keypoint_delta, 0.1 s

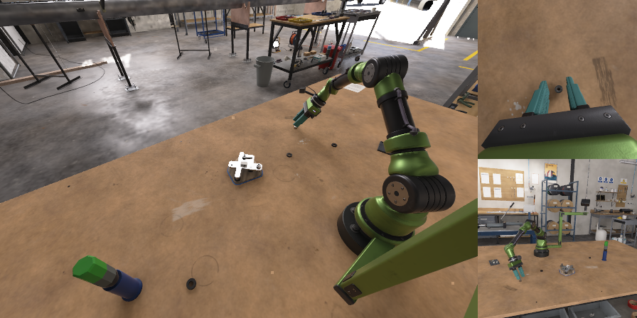R 294 508 786, -50 86 9, 18 0 98, 36. Camera 550, 0 70 71, 100 0 0

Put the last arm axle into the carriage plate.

R500512500500500500500500500
